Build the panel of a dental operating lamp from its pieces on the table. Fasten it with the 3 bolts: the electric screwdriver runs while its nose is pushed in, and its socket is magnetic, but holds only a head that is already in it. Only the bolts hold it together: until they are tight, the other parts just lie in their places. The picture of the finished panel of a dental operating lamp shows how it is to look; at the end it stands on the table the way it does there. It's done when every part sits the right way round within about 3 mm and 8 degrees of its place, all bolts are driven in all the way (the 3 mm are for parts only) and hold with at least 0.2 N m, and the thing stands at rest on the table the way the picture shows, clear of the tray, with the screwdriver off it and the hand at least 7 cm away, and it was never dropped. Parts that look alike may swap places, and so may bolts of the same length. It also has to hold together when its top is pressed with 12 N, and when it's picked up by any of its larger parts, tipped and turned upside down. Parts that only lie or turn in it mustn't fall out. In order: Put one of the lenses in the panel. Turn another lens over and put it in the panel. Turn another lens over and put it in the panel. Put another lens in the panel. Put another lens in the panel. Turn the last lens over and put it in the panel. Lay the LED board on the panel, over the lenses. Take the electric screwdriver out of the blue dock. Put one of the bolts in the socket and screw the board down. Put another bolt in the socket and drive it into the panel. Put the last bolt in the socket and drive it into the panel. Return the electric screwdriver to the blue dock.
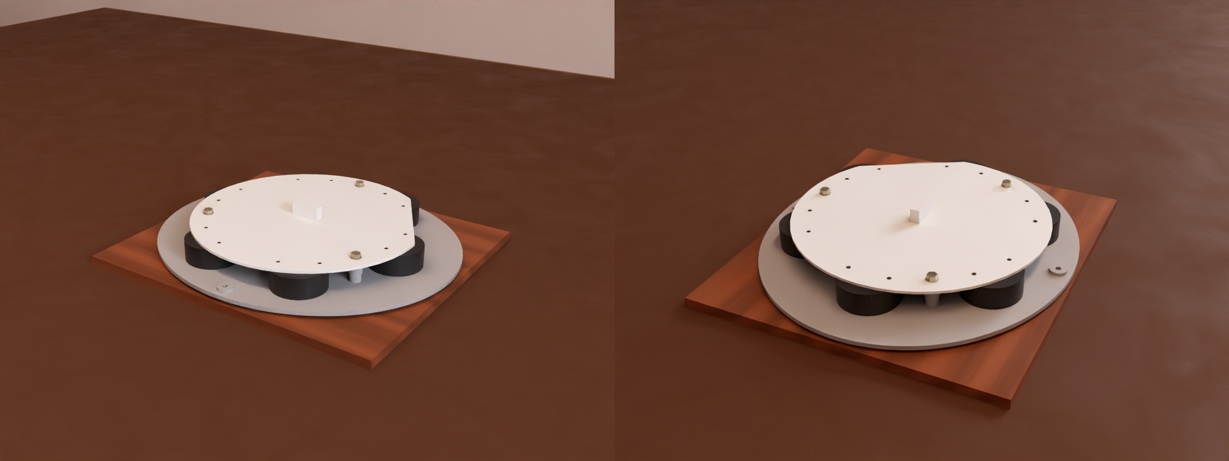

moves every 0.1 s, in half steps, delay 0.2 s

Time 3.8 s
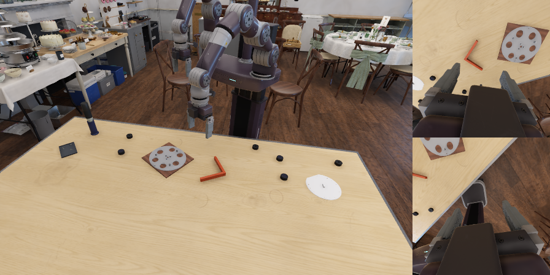C536 R468606539499600500428499569094e497497576 L495630435500600499429501570094e530528474

R501498502 L501498502
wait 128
R503504501 L503502501
R503518501e499518498 L503516501e500518500
R501534502e501538502 L501534502e500538500
R501544502e502550504 L501546502e501550502
R501544502e501548502 L501544502e501548502
R502538504e500540500 L501536502
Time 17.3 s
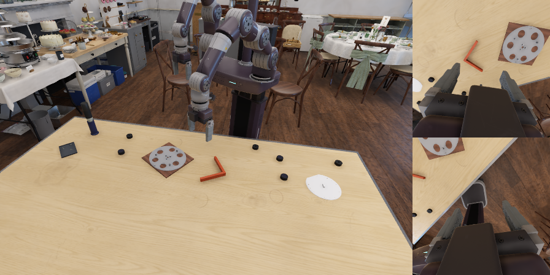C536 R468611539499600500428499569094e496500575 L495636435500600499429501570094e530532474

R502522504 L501522502
hold
hold
R503500501
hold
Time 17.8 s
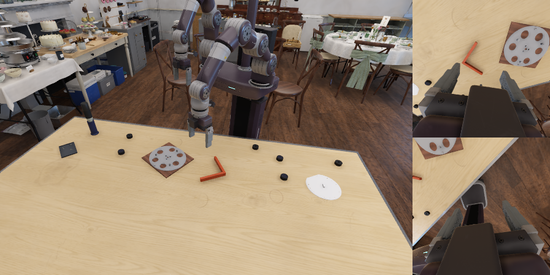C536 R468618540499600500428499569094e496508576 L495643435500600499429501570094e530540474

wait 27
B500499504
B501497514
B501494528
L501498502 B502492541
B503489553
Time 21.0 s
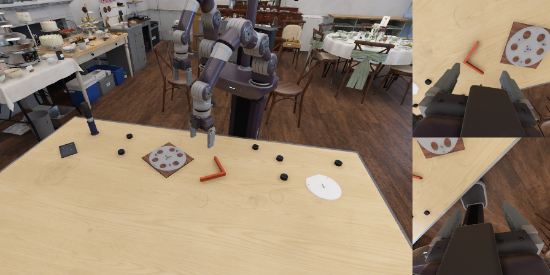C536 R468618538499600500426499567094e496508575 L498643434500600499427501568094e531540474

B503487563
B503485570
B504485574
B505485576
B504485575
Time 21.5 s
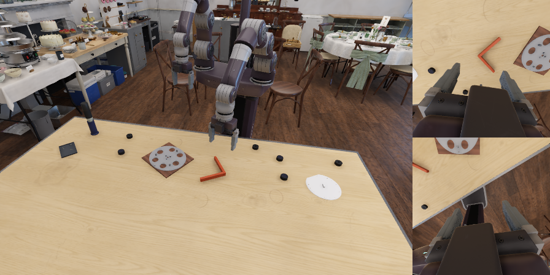C536 R471618522499600500412499547094e488508564 L526643428500600499413501548094e549540475

B504485570
B503487563
B503489554
B502491542
B501494529
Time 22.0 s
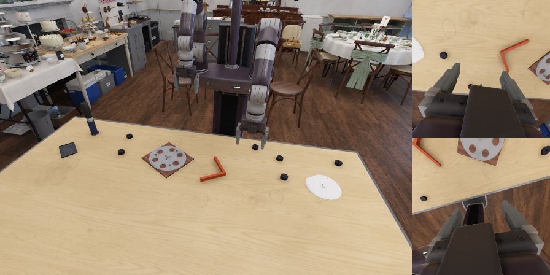C536 R477618507499600500403499524094e484508552 L553643429501600499403501526094e564540481

B501497515
hold
hold
hold
hold
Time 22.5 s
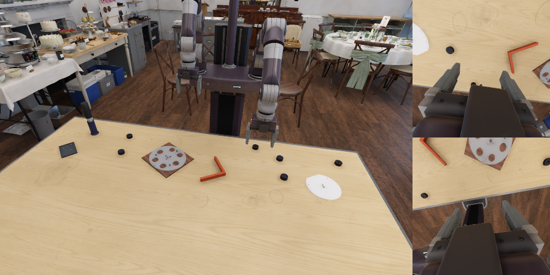C536 R480618503499600500402499519094e484508549 L559643430501600500402501520094e567540482

hold
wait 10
R505502502500500500460 L504500505
R513508501500500500460 L514502512
R533522497500500500466 L532508524
R558538493 L555516538
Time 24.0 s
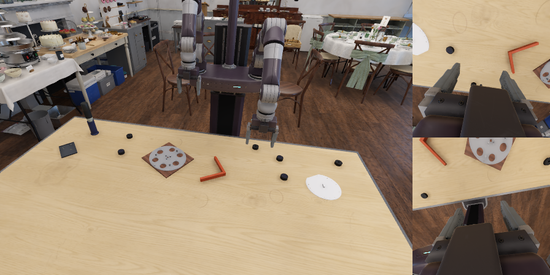C536 R480619503499600500402499519071e484508549 L560643431501600500402501520094e567540482

R574550490 L572520548500498500500
R584556488 L580522555
R587560489 L583524558500498500500
R587562491 L582524561
R587562491 L581524559
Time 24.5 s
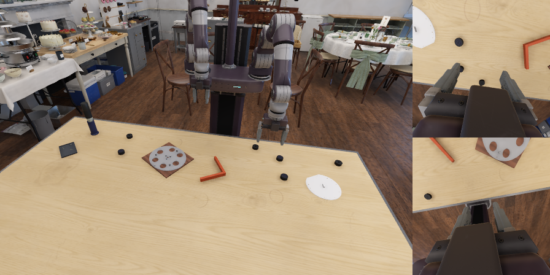C536 R497631501499600500402499519052e490513538 L576648442500600499402500520094e576536485

R589562491 L581524557501498497500
R589562489 L583524558
R587562489 L583522558
R587562489 L582522556500498500500
R587560489 L581524559
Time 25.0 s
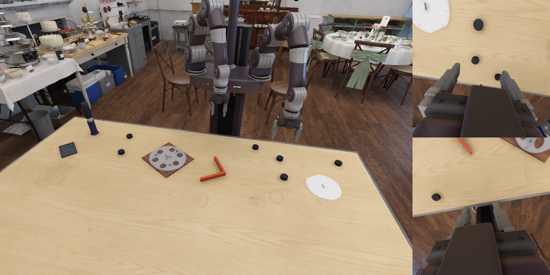C536 R523649497499600500402499519052e510528521 L600656458500600499402500518094e593536489

R588560487 L581524559501498497500
R588560487 L581526559501498497500
R588562487 L581526557
R586562488 L581524557
R586560488 L581522559501498497500
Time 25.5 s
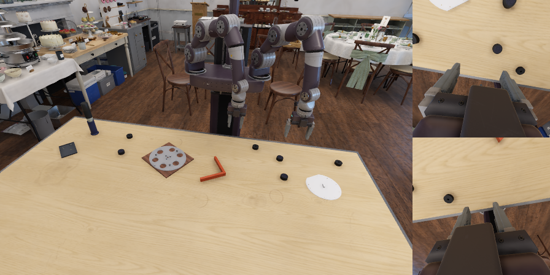C536 R544664494499600500402499519052e524542517 L620662472500600499401500517094e606538493

R586560488 L581522559
R584558488 L581522557499498498500
R580556488 L577522554
R566546492 L563518545501498497500
R543530495 L541510530
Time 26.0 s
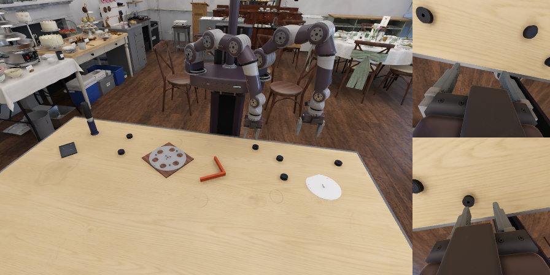C536 R569682490499600500402499519052e541566515 L643669488500600499401500516094e627545503

R523514497 L520504516
L507500506
hold
hold
hold
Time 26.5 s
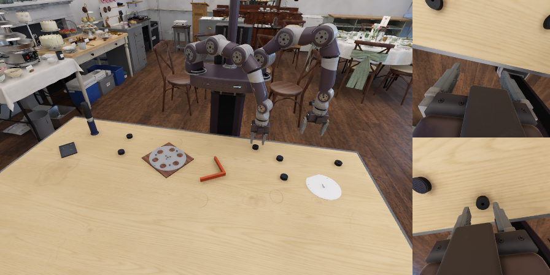C536 R575686489500600500402500519052e544573516 L649671492501600500401501515094e631547506

hold
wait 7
R499498503500502500500
R498500501500510500500
R496504502498522501500
R494508502498540501500
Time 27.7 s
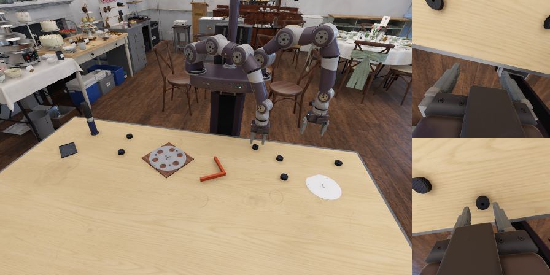C536 R575686489500600500402500520052e543573516 L649671492501600500401501515094e631547506

R493510503499554498500
R492512501499558498500
R494514500500552500500
R496518502500534500500
R498518501500518500500
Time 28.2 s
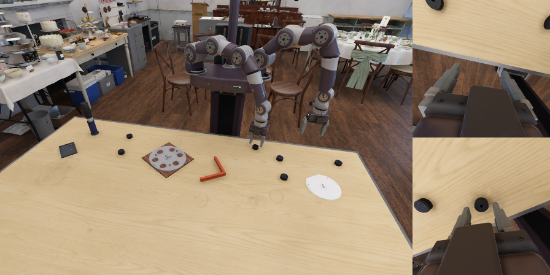C536 R574689489500600499419500558052e543575515 L649671492501600500401501515094e631547506

R496516502
R498510501
R499504503497500499500
R499500503497500499475
hold
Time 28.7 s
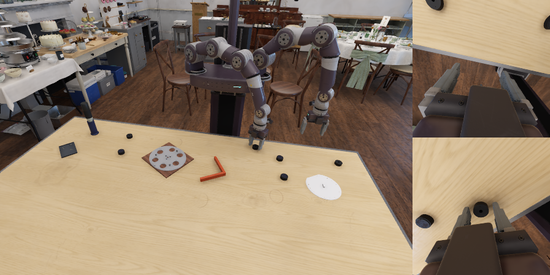C536 R574694489500600499427500568052e544579515 L649671492501600500401501515094e631547506

hold
hold
hold
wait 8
R498492501 L495498498500500500460
R498482501 L487500490500498500460
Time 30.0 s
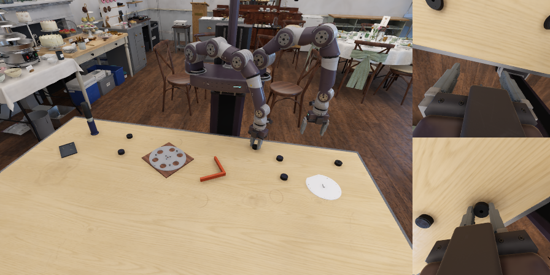C536 R574694489500600499427501568035e544579515 L649671492501600500401501515094e631547506

R490468496 L473504472500496500478
R476458484 L456510451500492500500
R456460469 L444514435498490501500
R437476453503500501500 L438516426498488501500
R420490445 L435516423500488500500
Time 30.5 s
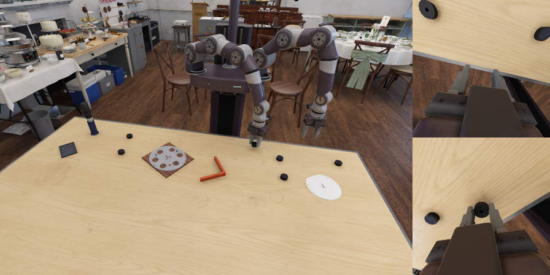C536 R569686485500600498427501568035e540571513 L641673482501600500400501510052e625550498

R410498442 L432516422500488500500
R405498445 L432518422498488501500
R402498448 L432518422496488502500
R400498453 L432518422498488501500
R397500461 L434518421498488501500
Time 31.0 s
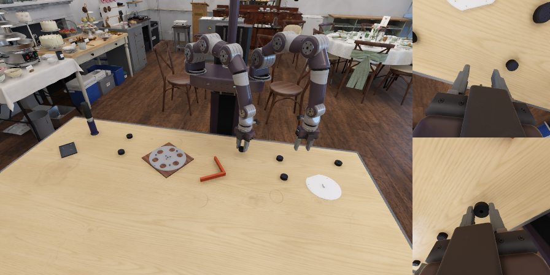C536 R546685470500600500427500568035e525569502 L624679461501600500400501499052e611556484

R395500466 L434518421498488501500
R394500469 L432518422498488501500
R393500473 L435516423498490501500
R392500481 L439514428498490501500
R391498488 L450510443496490502500
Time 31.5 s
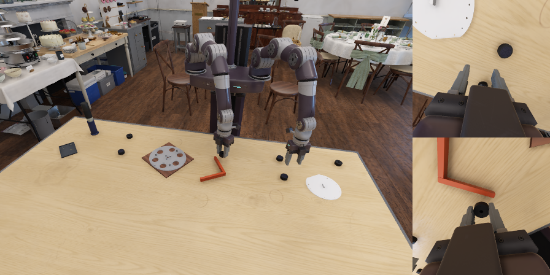C536 R521685461500600500427500568035e511568496 L609683442501600501401501489052e600564476

R389498495 L467506462
R390498501 L483502481498498501500
R389498505
R390498512501500502500
R390500516
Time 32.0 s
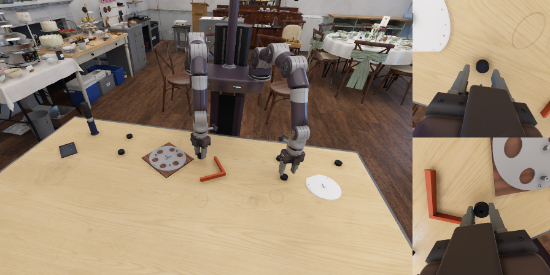C536 R493685458500600500426501568035e492566492 L600686431501600500401501483052e592572471

R392500522
R392498528
R394498536
R396498542 L499498503
R402498546
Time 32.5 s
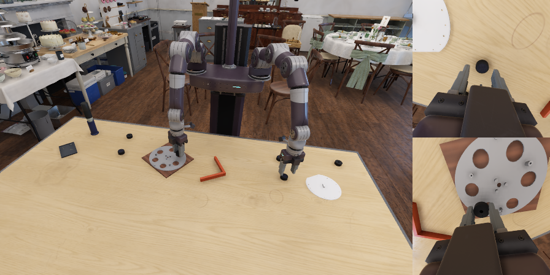C536 R464685463500600500426500568035e472565494 L600686431501600499401500483052e592572471

R409500547
R426500540
R452500529
R477498516
R492498506
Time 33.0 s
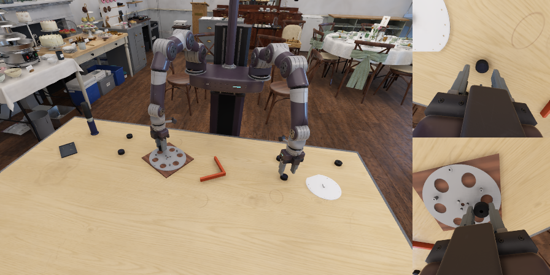C536 R440685475500600500427500568035e453564501 L599686431501600499401500483052e592572471

hold
hold
hold
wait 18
R501500502501500497500
R501504502503500497500
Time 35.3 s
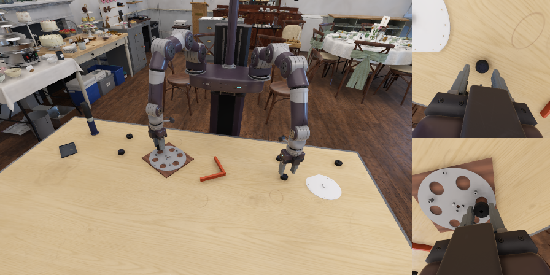C536 R439685475499600500426499568035e452564501 L599686431501600499401500483052e592572471

R499512503504502494500
R499518503506502493500
R499520503506500493500
R501516502506500493500
R501510502
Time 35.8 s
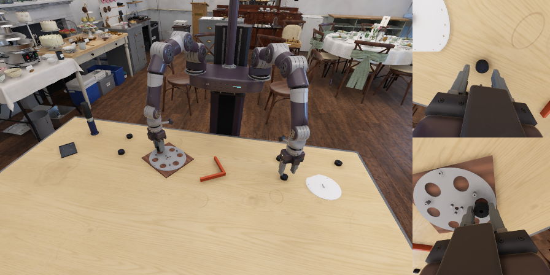C536 R439689475505600505427500568035e451569500 L599686431501600499401500483052e592572471

R501506502
R499504503
R499502503
hold
R500500500
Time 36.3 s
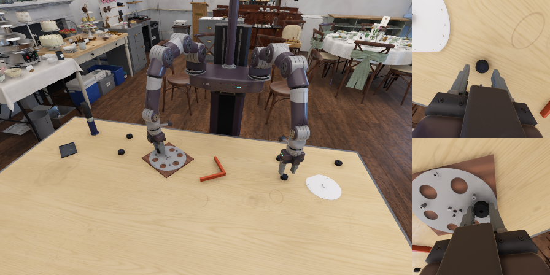C536 R439691475506600506427500568035e450572500 L599686431501600499401500483052e592572471

R500500500
hold
R500500500496500502500
R500500500491500504500
R501500502487500505500
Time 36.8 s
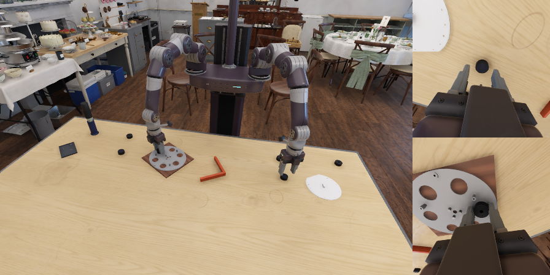C536 R439691475506600506427500568035e450572500 L599686431501600499401500483052e592572471

R502500504487500505500
R502500504491500504500
hold
hold
hold
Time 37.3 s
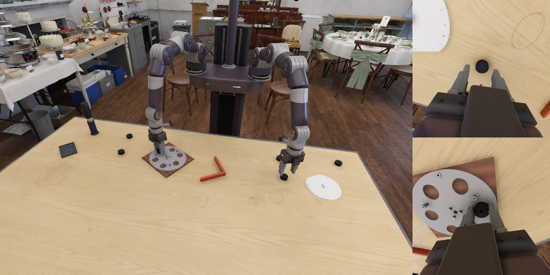C536 R439692475502600496427504568035e450570501 L599686431501600499401500483052e592572471

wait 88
R501498502500502500500 L499506503
R501500502 L495514504
L495524504
R501500502500502500515 L498530505
R501502502500502500509 L500526504
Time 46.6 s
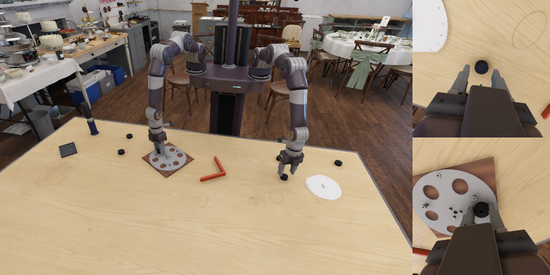C536 R439692475502600497427504569035e450570501 L599689431501600500401500483052e591575471

L499516503
R499498503
hold
hold
L501498502500500500475
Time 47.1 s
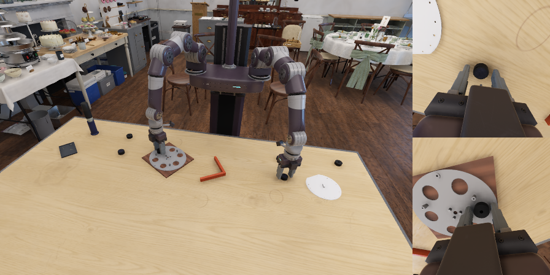C536 R439692475502600497428504569044e450570501 L599693431501600500401500483052e591578471

hold
hold
hold
R501496502
R501490502
R501480502
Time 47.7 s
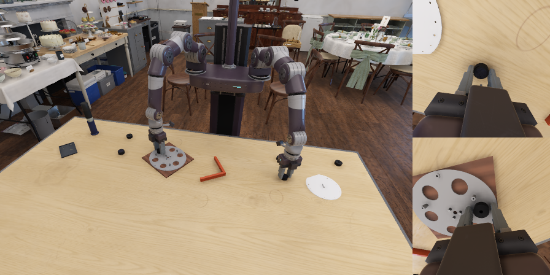C536 R439692475502600497428504569044e450570501 L599693431501600500401500483035e591578471

R501464502
R501448502
R501452502
R501466502
R500484500
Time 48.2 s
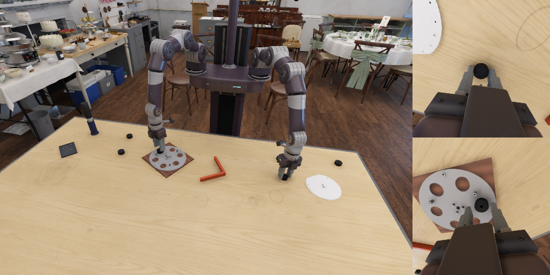C536 R439685475502600496428504569044e451564502 L599693431501600500401501483035e591578471

hold
R499498503
hold
hold
hold
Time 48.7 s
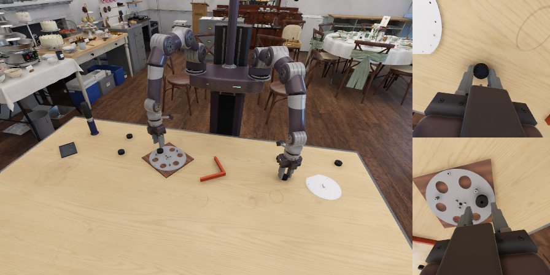C536 R439681475502600497428504569044e452560503 L599693431501600500401500483035e591578471

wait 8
R501498502500500500508
R498498496498498501500 L499492503
R493494488493492505500 L499480503
R480490469484484513500 L498464494493504499500
R467482449473474524500 L497448482486512497500
R464478441469470528500 L494448470481518495500
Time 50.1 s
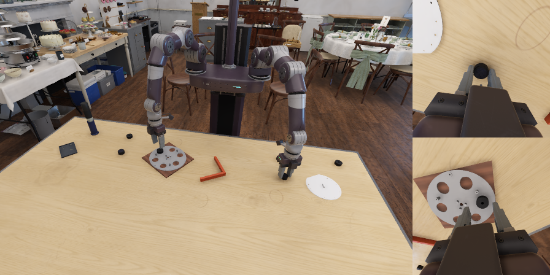C536 R438680474501600495426504567052e452560503 L598692431501600499401500483035e591577471

R471480447472474527500e517508519 L491464463477522492500
R475482452475476524500e526528541 L488476462473524492500e487480501
R481480454475478524500e531538552 L486478462473524492500
R491476452474476520500e528534545 L486476461470526491500
R501480450473474518500e520532533 L485478459469528489500e488494503
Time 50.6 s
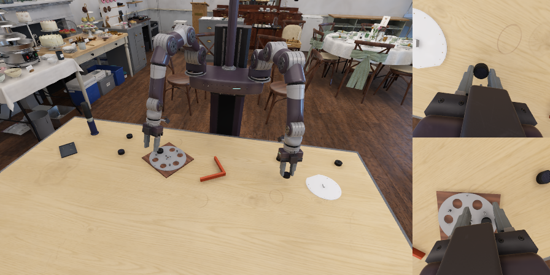C536 R431677460484594470412500548052e455561508 L596682423504598481400504500035e589567472

R508478442469472515500e512528519 L481476454467528490500e487502514
R533476434464466507500 L466474449461534490500e483516527
R563478434458458498500 L447472453455540491500
R587472439457454490500 L425464460454542500500
R604474454460452482500 L405470475458544509500
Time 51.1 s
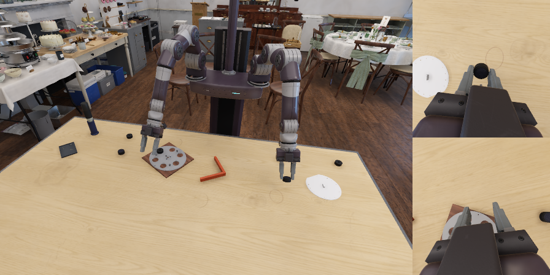C536 R433671445483579442403497525052e460568514 L591676411504587452404517523035e585567476

R615480475467452473500 L391478494467546520500
R620480495473452468500 L385478511474546526500
R617478514478454464500 L386480529483544531500
R615478530482454462500e495528493 L388480543488542533500
R611478542487454460500 L393480556493542535500
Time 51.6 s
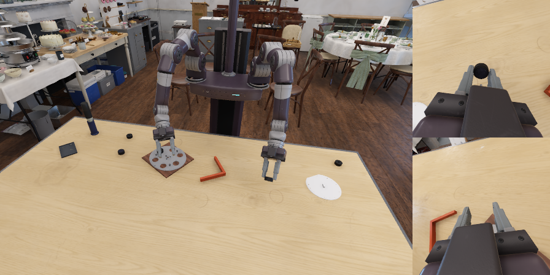C536 R460665435524556421403516481052e459572511 L566668405472565429417521552035e581568477

R607478553491454458500 L400482566498542536500
R600480566497452458500 L407482574502542536500
R592482578502452458500 L415484581507540536500
R582482587508452458500e496538491 L423482589511540537500
R573480595510450457500 L430482597516542537500
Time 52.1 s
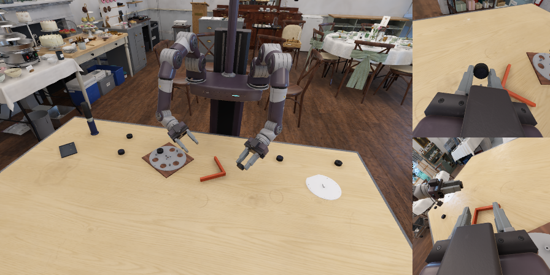C536 R491659449574530439433546441052e459579508 L536663422428545447441500580035e578572476

R560480596513452460500 L440482604519542535500
R546480589515456463500 L448480609521542535500
R531486567511468474500e502532495 L461480612526544535500
R515492541506480484500 L472480614527544534500
R508496518 L481482610530544531500
